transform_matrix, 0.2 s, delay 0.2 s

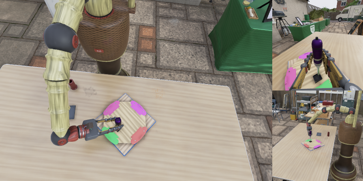R 675 187 174, -38 85 -36, 91 40 1, 34. Base. Camera 858 241 959, -45 4 -89, -7 99 8
matrix: -0.151 0.914 -0.376 0.675 0.326 0.405 0.854 0.187 0.933 0.006 -0.360 0.174; gripper: 0.034
base: 0.000 0.000 0.000

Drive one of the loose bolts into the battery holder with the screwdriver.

matrix: -0.151 0.914 -0.376 0.674 0.319 0.405 0.857 0.186 0.936 0.010 -0.353 0.167; gripper: 0.020
